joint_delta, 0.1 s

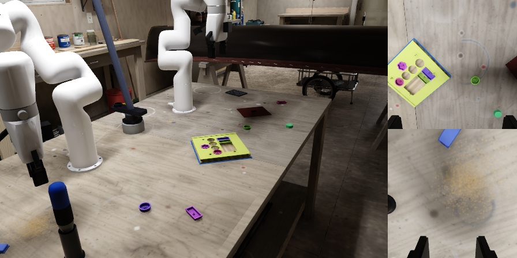R joints 5 -39 -55 146 -35 64 -95, 253 -604 171, 0 1 -100, -93 36 0, 46. L joints 64 -30 -25 123 -13 86 -138, 356 162 347, 0 -1 -100, 0 100 -1, 89. Camera 950 -951 555, -50 77 -39, 85 53 -4

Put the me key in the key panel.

R494549428483490446558498
